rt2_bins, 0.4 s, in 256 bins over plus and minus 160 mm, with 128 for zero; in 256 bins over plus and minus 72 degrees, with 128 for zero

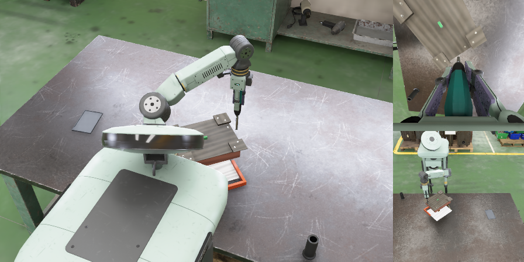R 742 -34 341, -1 0 -100, 99 14 -1, 27. Base. Camera -529 -409 1448, 67 29 -69, 39 -92 -1

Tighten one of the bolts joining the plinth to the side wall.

0 142 150 124 127 128 160 255 128 128 128
